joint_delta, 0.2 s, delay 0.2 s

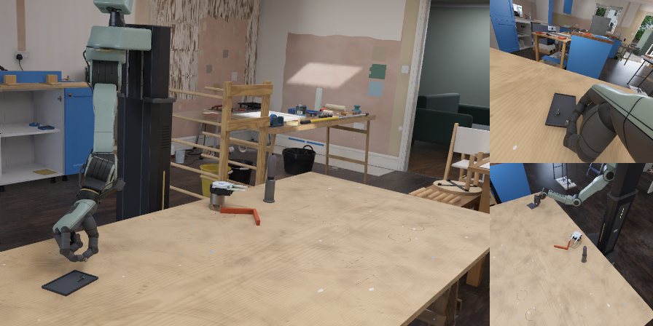R joints -52 38 70 -18 -70 62, 587 588 30, 1 39 -92, 100 -4 -1, 0, tips 22 47 128, 25 65 131, 8 54 76, -13 52 68. Torso joints 505. Base. Camera 1357 1699 615, -77 -60 -22, -63 78 7

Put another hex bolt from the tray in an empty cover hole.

R498400693637431406500t501505498i501494497m500500500r500500500 B500500500
